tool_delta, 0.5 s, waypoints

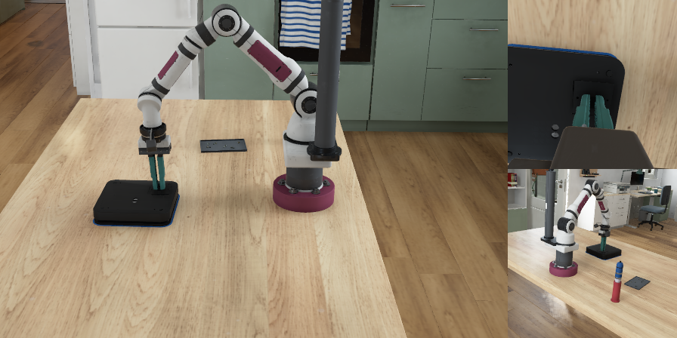R -247 836 1766, 5 100 4, 100 -5 -4, 7. Camera 893, 0 41 91, 100 -1 0

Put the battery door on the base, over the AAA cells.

R498498502502499500494
